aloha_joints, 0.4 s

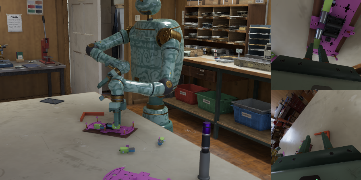R joints 78 11 -118 124 51 -131 17, 407 -11 184, 87 8 -49, -19 -86 -48, 38. L joints 26 27 -7 85 75 -130 0, 468 378 64, 0 2 -100, -77 -63 -1, 18. Torso joints 363. Base. Camera 1173 1871 626, -46 -86 -23, -88 47 1
[0.459, 0.478, -0.128, 1.491, 1.301, -2.263, 0.002, 0.17, 1.369, 0.191, -2.067, 2.159, 0.889, -2.281, 0.305, 0.35, 0.363, 0.000, 0.000, 0.000]

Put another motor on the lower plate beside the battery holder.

[0.429, 0.454, -0.211, 1.542, 1.110, -2.209, 0.032, 0.00, 1.370, 0.192, -2.068, 2.159, 0.888, -2.278, 0.303, 0.35, 0.363, 0.000, 0.000, 0.000]
